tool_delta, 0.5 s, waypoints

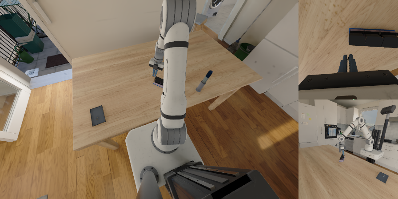R 43 622 608, -16 98 -15, 93 9 -36, 5. Base. Camera 1503, 0 86 51, 100 0 0

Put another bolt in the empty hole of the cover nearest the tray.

R574556526495479515499
